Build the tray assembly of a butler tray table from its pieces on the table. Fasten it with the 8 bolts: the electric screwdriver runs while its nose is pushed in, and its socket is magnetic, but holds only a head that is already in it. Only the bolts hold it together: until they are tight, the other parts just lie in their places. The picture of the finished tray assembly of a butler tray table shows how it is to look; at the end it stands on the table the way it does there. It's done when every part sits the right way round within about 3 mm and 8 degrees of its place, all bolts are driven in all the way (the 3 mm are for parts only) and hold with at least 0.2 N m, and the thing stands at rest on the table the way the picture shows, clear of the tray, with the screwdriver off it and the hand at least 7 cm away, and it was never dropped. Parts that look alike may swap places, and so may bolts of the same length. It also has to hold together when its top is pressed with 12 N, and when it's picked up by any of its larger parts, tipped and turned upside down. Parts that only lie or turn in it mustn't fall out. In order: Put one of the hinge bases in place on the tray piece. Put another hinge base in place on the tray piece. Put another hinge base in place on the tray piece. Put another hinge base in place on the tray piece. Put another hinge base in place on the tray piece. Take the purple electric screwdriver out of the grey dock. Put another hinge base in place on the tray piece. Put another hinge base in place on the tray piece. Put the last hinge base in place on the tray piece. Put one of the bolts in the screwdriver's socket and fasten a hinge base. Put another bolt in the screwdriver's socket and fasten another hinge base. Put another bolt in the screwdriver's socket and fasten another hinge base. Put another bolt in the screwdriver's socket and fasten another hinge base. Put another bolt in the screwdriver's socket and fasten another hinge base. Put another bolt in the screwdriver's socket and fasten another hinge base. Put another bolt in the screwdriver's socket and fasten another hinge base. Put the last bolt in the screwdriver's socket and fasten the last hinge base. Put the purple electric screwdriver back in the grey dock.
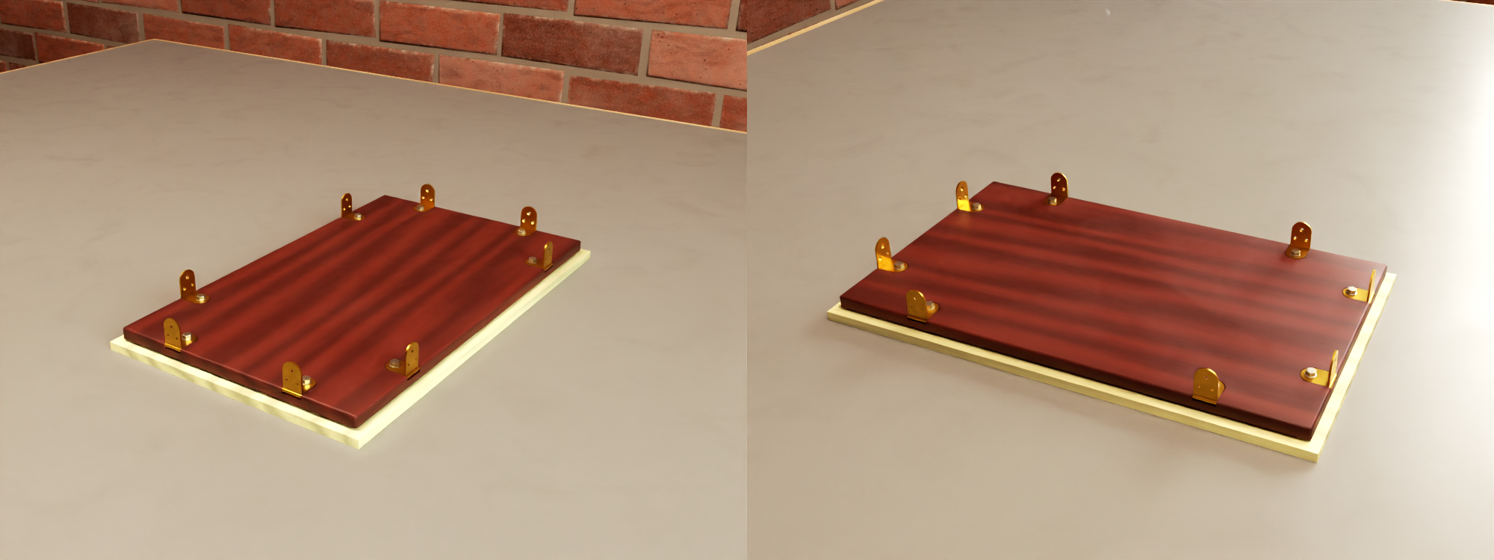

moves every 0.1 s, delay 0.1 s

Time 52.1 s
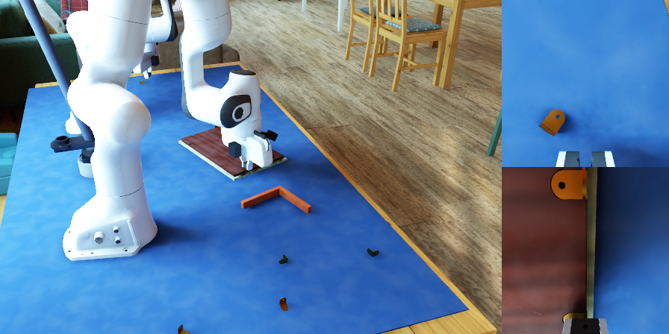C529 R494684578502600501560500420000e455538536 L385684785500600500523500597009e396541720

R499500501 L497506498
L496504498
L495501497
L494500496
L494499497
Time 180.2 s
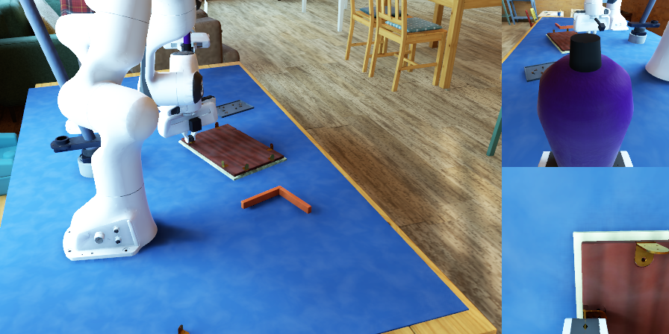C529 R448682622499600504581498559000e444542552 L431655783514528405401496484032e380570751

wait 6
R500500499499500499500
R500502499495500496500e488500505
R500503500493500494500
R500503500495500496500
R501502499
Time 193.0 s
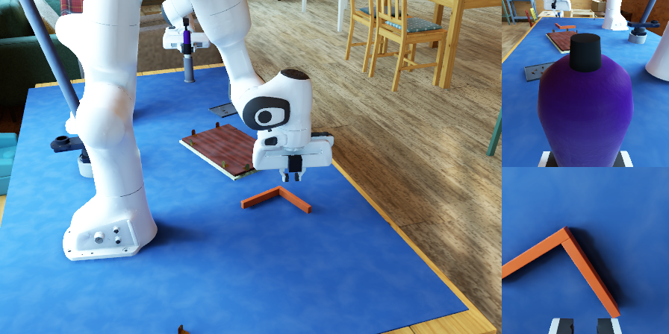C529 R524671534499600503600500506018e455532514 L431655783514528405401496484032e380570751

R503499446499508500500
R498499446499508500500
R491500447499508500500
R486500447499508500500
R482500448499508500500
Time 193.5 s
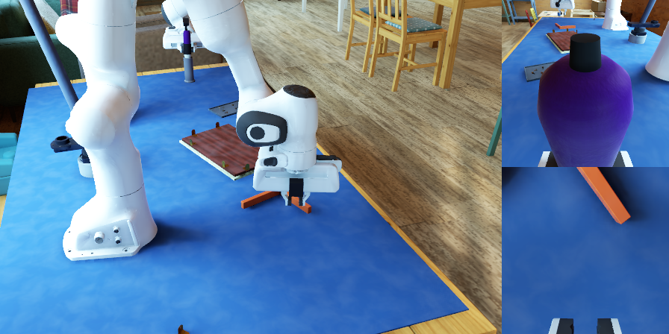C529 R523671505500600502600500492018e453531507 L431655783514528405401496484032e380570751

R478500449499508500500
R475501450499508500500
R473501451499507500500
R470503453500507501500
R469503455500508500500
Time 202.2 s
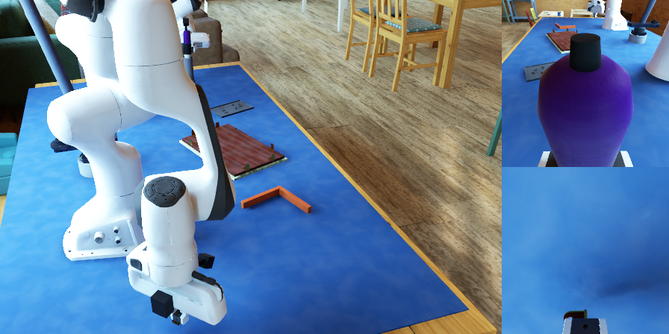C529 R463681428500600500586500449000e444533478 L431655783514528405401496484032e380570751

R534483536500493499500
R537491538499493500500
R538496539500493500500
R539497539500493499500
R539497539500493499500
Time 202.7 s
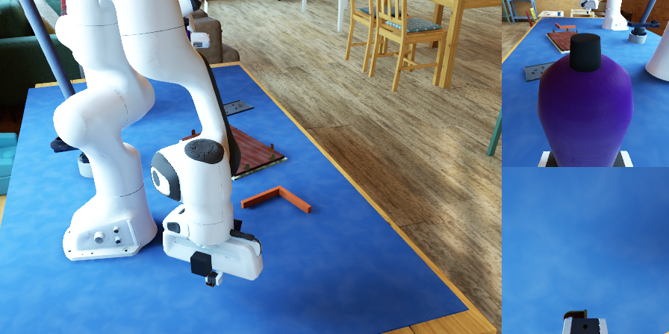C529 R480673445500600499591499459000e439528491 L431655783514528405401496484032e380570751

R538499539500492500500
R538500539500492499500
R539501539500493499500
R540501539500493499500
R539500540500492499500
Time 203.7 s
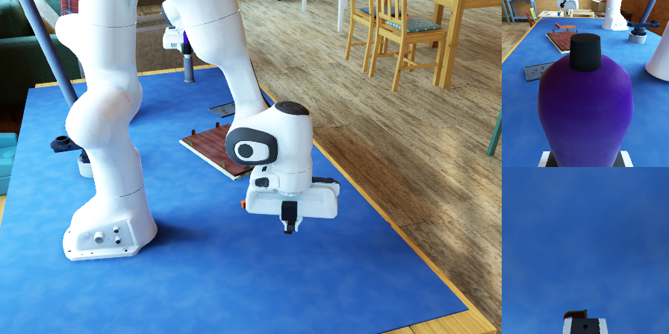C529 R520672485502600496598498482000e454532502 L431655783514528405401496484032e380570751

R530499549500492499500e514507518
R527500550500493499500
R524499553499493499500
R519499554499493499500
R514498554500492499500
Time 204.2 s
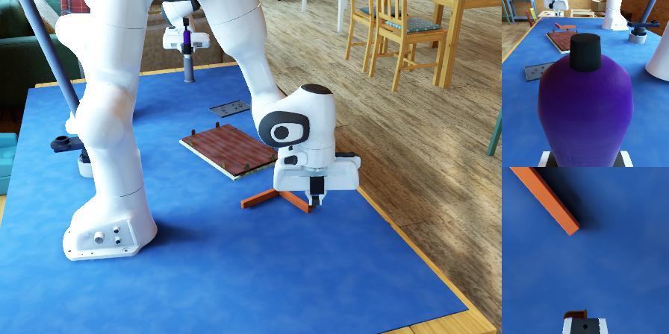C529 R537672514503600496600497497000e461535511 L431655783514528405401496484032e380570751

R509498553500493500500
R506499553499493500500
R501500554499493499500
R496500554500493499500
R490500553500493500500
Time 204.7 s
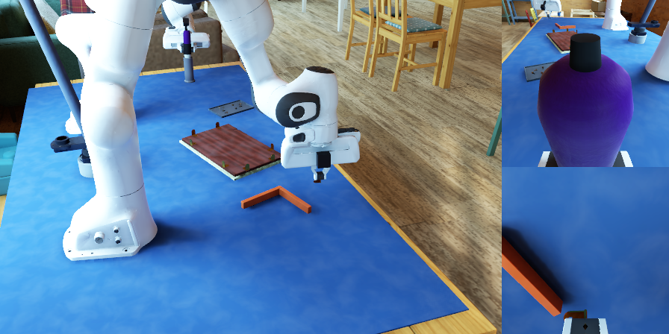C529 R542672543504600494599497510000e464538520 L431655783514528405401496484032e380570751

R486499553499493500500
R482499553499492500500
R480499551500492500500
R477499549500493500500
R475500550499493500500
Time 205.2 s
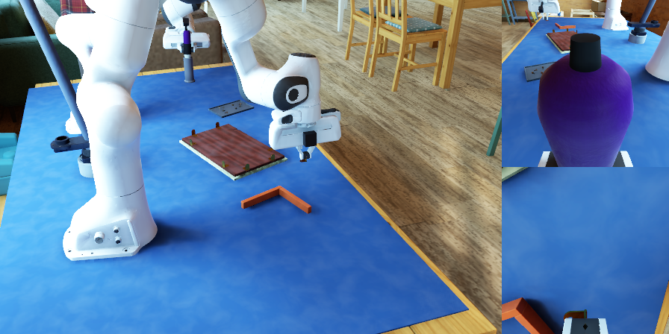C529 R535672571505600494597497524000e463540529 L431655783514528405401496484032e380570751

R474500548499493500500
R471500547500493500500
R471499547500493500500
R470499547499493500500
R470498547499493500500
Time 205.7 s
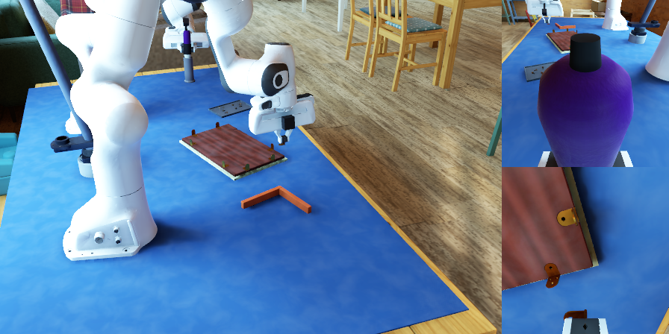C529 R522671595506600493594497535000e459541538 L431655783514528405401496484032e380570752

R470498546499493500500
R470500545499493500500e492507520
R470500544500493500500
R470500544500493500500
R471500545499493500500
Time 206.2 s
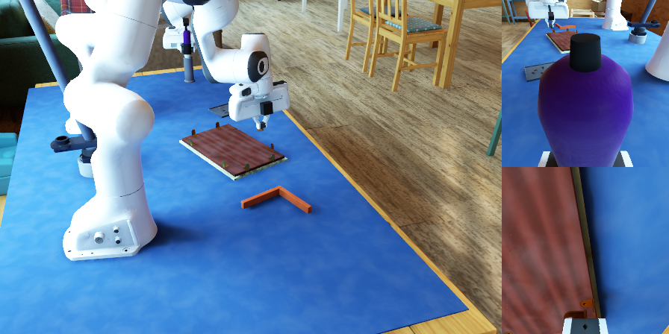C529 R504671622506599492588498548000e456545548 L431655783514528405401496484032e380570751

R472502545499493500500
R474504543500493500500
R478511535500494500500
R482519526500496500500
R488523515500498500500
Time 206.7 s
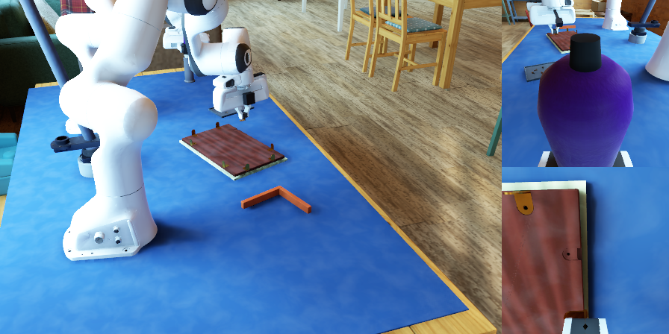C529 R490673645507599491581499558000e454553559 L431655783514528405401496484032e380570751

R494520507
R498514502
R500508500
hold
R499501500
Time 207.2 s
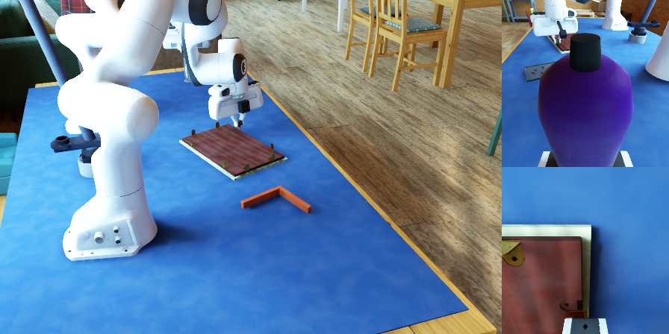C529 R487682649507599491580500560000e455559565 L431655783514528405401496484032e380570752

hold
hold
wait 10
R500502499
R500503499
R500504499
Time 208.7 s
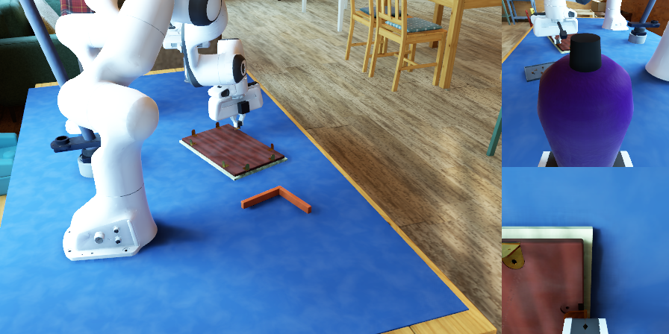C529 R487683649507599491580500560000e455559565 L431655783514528405401496484032e380570751

R499502500
R499501501
R499500501501500500500
R499500501502500501500
R499500501503500502500
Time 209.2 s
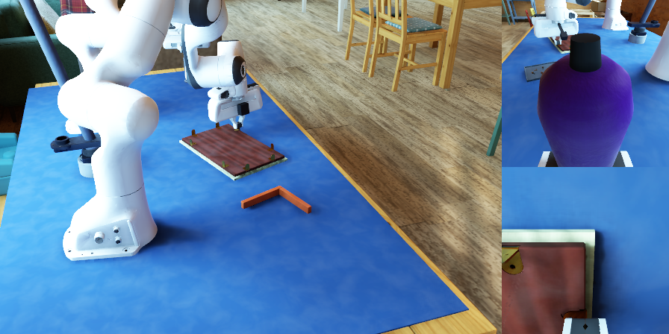C529 R486684649507599492580499560000e455560565 L431655783514528405401496484032e380570751

R499501500504500503500
R500501499504500504500
R500501498504500503500
R500502498503500502500
hold
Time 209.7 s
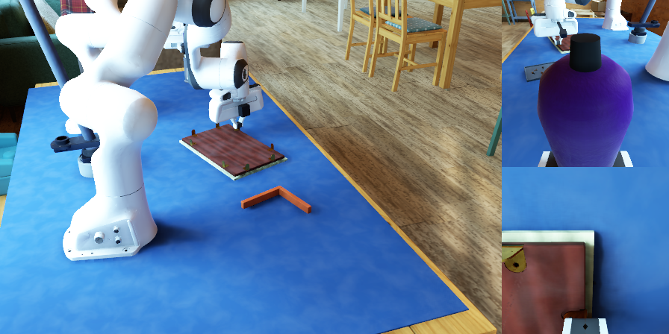C529 R486684649503600498580499559000e458559563 L431655783514528405401496484032e380570752

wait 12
R500502499499501500500
hold
hold
R499502498
hold
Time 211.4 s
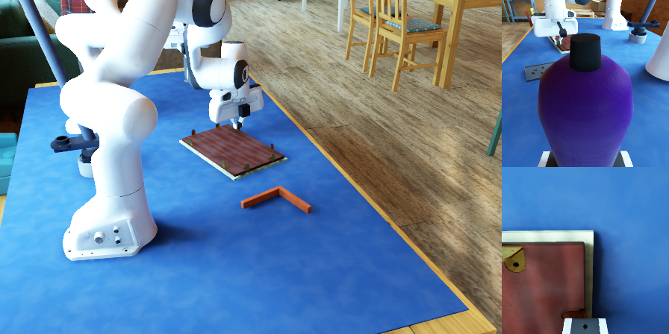C529 R486684649502600499581499559000e458559563 L431655783514528405401496484032e380570751

hold
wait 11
R500501499
R501500500
R501498500
R501496500
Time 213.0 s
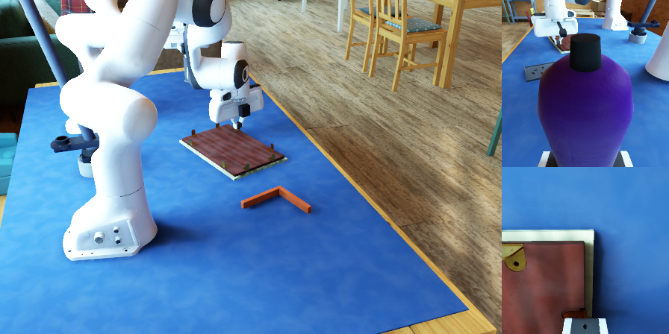C529 R486684649502600499581499559000e458559562 L431655783514528405401496484032e380570752

hold
R500498500
hold
hold
hold
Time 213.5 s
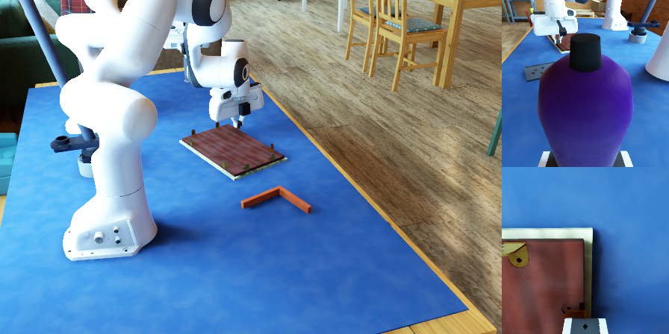C529 R486682649502600499581499559000e458558562 L431655783514528405401496484032e380570752

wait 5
R500501501496500498500
R499501501492501494500
R497502502492501494500
R498502501
R500502500
R499501501501500500500
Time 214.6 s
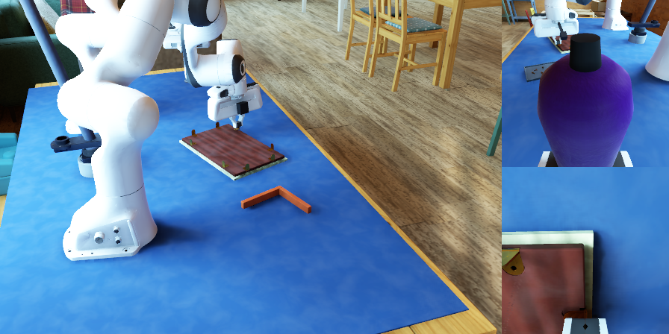C529 R486683649508599489581500558000e455560565 L431655783514528405401496484032e380570751

R499500502502500501500
R500500501502500502500
R500500500504500503500
R499501499505500504500
R500502498504500503500
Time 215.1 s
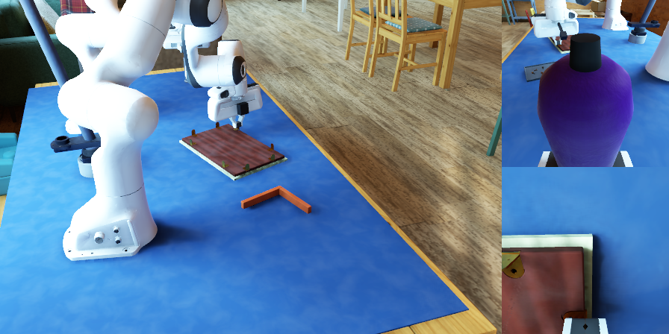C529 R486684650506600492581500558000e456560565 L431655783514528405401496484032e380570751

R499502498503500502500
hold
hold
hold
hold
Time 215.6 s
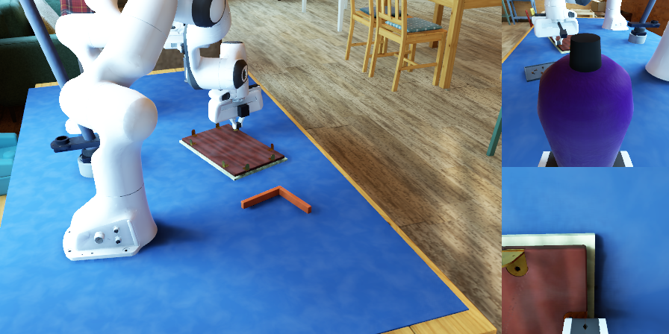C529 R486684649502600498581499558000e457559563 L431655783514528405401496484032e380570752

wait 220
R500500500500500500514
R500500500500500500509
hold
hold
hold
R500496500 L500496500
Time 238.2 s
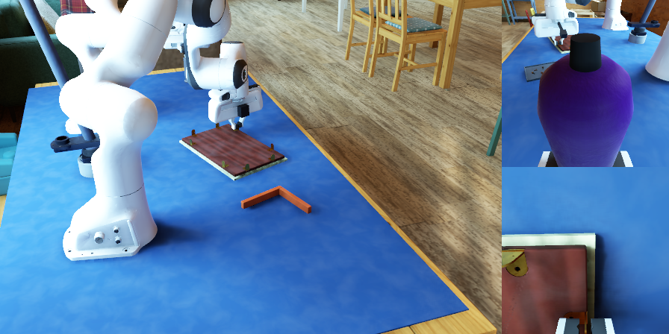C529 R486684649502600498581499558009e457559563 L431655783514528405401496484032e380570752

R501491500500500500537 L500491499
R500480500501501500500 L500480500
R498471500502504500500 L501471501
R495460500505508500500 L501460503
R491456497508513500500 L500452502
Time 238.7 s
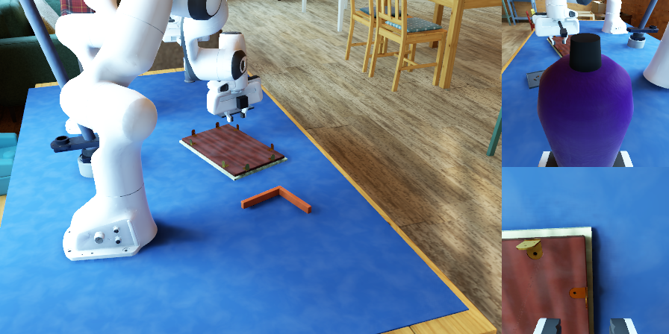C529 R485674649502600501584498555044e456555560 L431646783514529405401496484032e379566749

R489453495510516499500 L500448498
R489454494510516500500 L503450493
R488453494510516501500 L512460480502502500500
R485452495510516502500 L521473467504503499500
R483451496510516502500 L526486457506504499500
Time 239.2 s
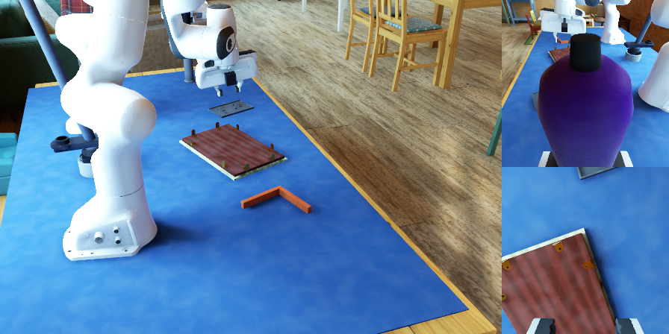C529 R480652647505599516595490530046e445539546 L433623780514530406401496484032e378553740

R485453495510516502500 L524496456507503499500
R484455494510515503500 L524501455507503499500
R484456494511515504500 L524505456507504499500
R484457495511514504500 L524506455507504499500
R483458496510513504500 L523505455507504499500
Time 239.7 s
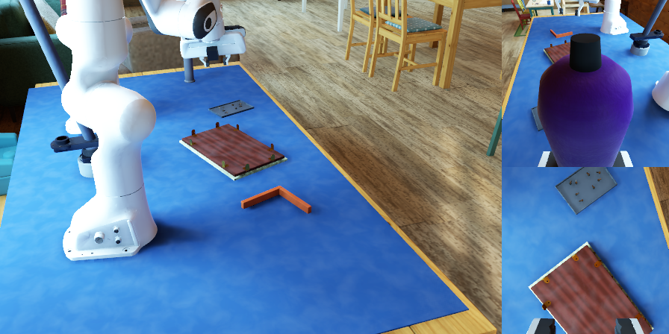C529 R471626644508594534600492498046e430528530 L446621756508540409400500491032e382539724

R484462496508511504500 L521503455508504499500
R486467496506509503500 L519503452507504499500
R490479499504506502500 L515505450507504500500
R494493503 L513506449507504500500
R499502504 L511506448506504499500
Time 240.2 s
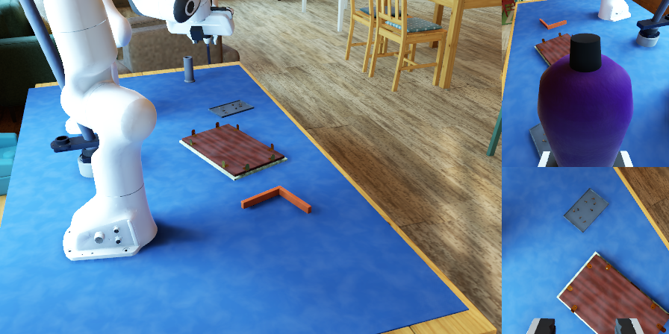C529 R463608642511588546597500477046e418525517 L457625727501552415400502500032e384531707

R501503503 L509505447506504499500
L509505447506505499500
R501501500 L510504448507505500500
L509505449506505500500
L507505449506505500500
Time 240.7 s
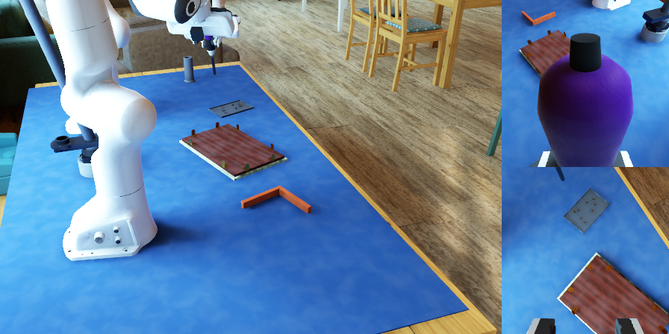C529 R463609643511588546598500478046e419525519 L462628698494562421400503509032e384526688

L505506449506505499500
L505506448506505499500
L505505449505505500500e495500474
L505504450505505500500
L504502456504504500500
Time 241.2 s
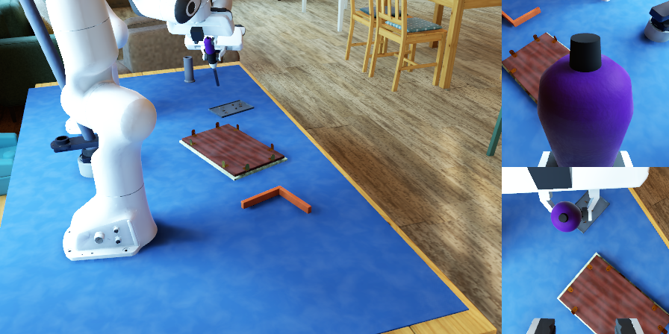C529 R463609643511588546598500478046e419525519 L465631671487569429402501519032e381526673

L502502462503503500500
L500501471502502500500
L499501479
L500500488
L500500495
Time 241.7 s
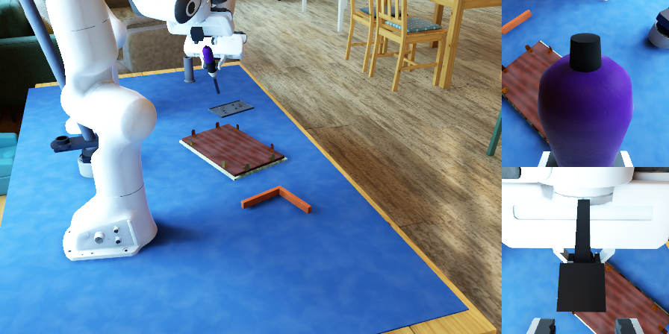C529 R463609643511588546598500478046e419525519 L465633654484573433403500523032e378526667

L500499498
hold
hold
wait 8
R500501500
R500505501
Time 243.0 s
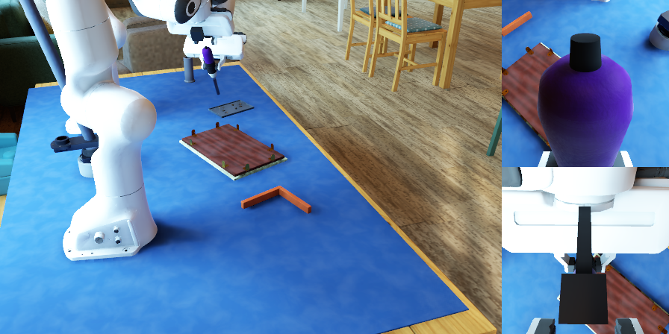C529 R463609643511588546598500478046e419525519 L465633653484572433403500523032e378526666

R500510503
R501514505
R502515507
R502515507
R502514507
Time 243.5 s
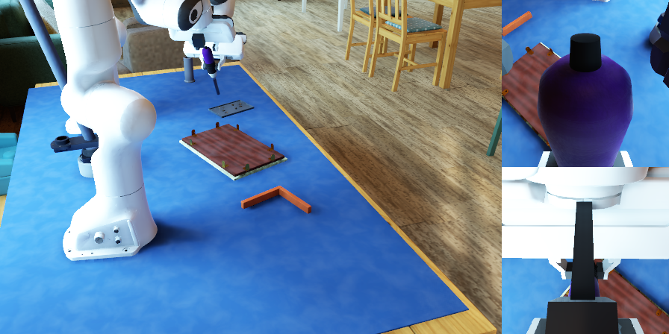C529 R464615646511588545597500478046e422526522 L465633653484572433403500523032e377526666

R501512506
R500510505
R500507504
R500505502
R500502501
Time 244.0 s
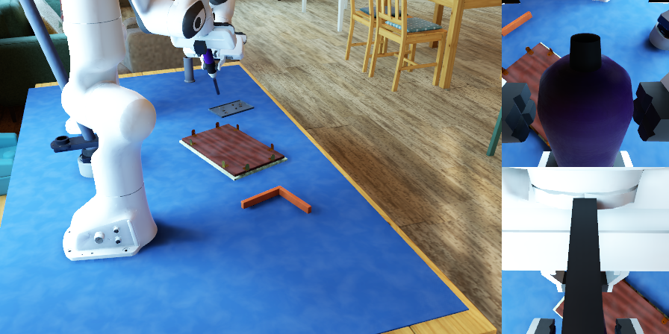C529 R464620648511588546598500478046e427527527 L465633653484572433403500523032e378526666

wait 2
R500500500500500500460
R500500500500500500460
R500500500500500500460
hold
R500500500500500500468
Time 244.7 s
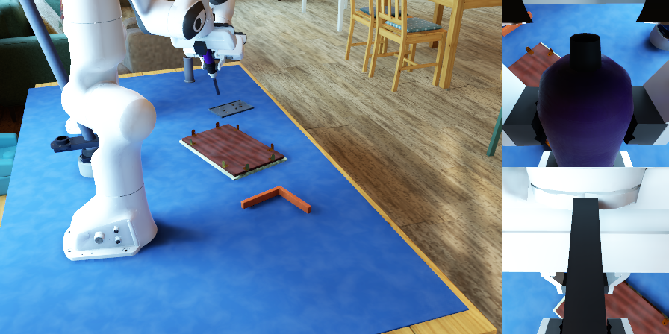C529 R464621648511588546598500478032e427527528 L465633653484572433403500523032e378526666

hold
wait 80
L500500500500500500518
hold
R500500500
hold
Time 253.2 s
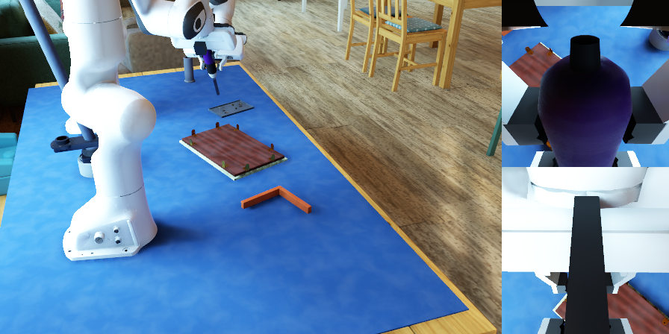C529 R464621648510589545598500478032e427527528 L465633653484572433403500523048e378526666

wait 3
L500499501
L501497503
L502493506
L502490508
L501491507
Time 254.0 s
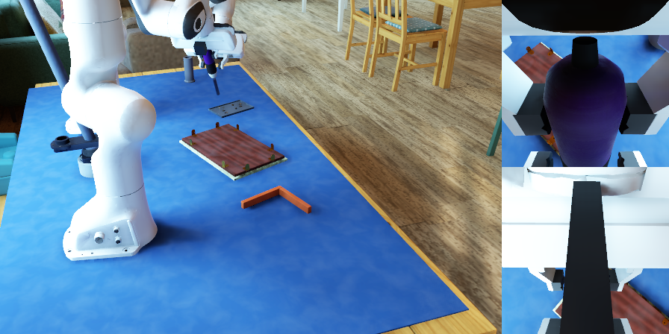C529 R464621648510588545598500478032e427527528 L466631654484572433403500523050e377526666

L500494506
L501493508
L503489511
L504486514
L506485516
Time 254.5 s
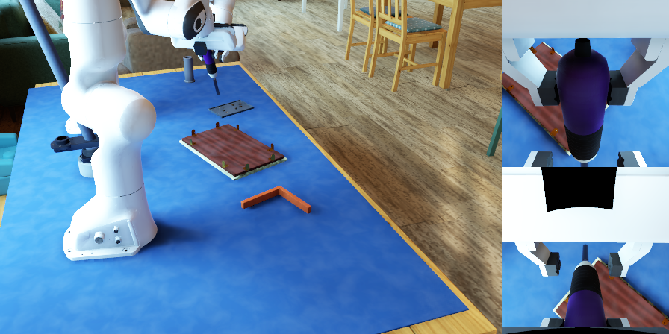C529 R464621648510588545598500478032e427527528 L466627659484573433403500523050e376526665

L510488517502496503500
L513493516503492507500
L514498514504489509500
L513502511506487510460
L512504508506487511500
